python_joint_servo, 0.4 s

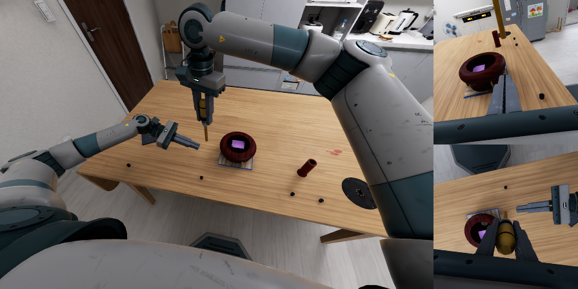R joints 97 -1 -80 91 -82 100 -66, 507 139 1089, -1 0 -100, 35 94 0, 29. L joints 36 59 -52 101 -48 56 -87, 523 194 897, 0 -93 -36, -100 3 -6, 2. Torso joints 713. Base. Camera 130 18 1432, 61 12 -78, 20 -98 0
right.servo_j([1.698, -0.023, -1.394, 1.593, -1.436, 1.737, -1.152])
right.gripper.move(0.029)
left.servo_j([0.624, 1.035, -0.909, 1.759, -0.839, 0.983, -1.519])
left.gripper.move(0.002)
torso.move(0.713)
base.move(0.000, 0.000, 0.000)

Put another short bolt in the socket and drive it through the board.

right.servo_j([1.708, -0.025, -1.387, 1.586, -1.428, 1.744, -1.154])
right.gripper.move(0.019)
left.servo_j([0.570, 0.993, -0.901, 1.815, -0.721, 0.896, -1.530])
left.gripper.move(0.000)
torso.move(0.707)
base.move(0.000, 0.000, 0.001)
